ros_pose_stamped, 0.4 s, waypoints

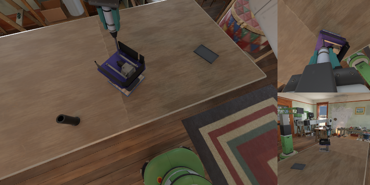R 890 141 296, -1 1 -100, -50 -87 0, 36. Base. Head -20 68. Camera 495 176 559, 34 -13 -93, -34 -94 0
pose: {position: {x: 0.8899, y: 0.1414, z: 0.2957}, orientation: {x: -0.966, y: 0.257, z: 0.003, w: 0.002}}
gripper: {position: 0.0358}
base: {forward: 0.0000, left: 0.0000, turn_left: 0.000}
head: {pan: -0.350, tilt: 1.195}

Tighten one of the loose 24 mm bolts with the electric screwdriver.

pose: {position: {x: 0.8869, y: 0.1441, z: 0.2962}, orientation: {x: -0.966, y: 0.258, z: 0.003, w: 0.002}}
gripper: {position: 0.0000}
base: {forward: 0.0000, left: 0.0001, turn_left: 0.000}
head: {pan: -0.352, tilt: 1.194}
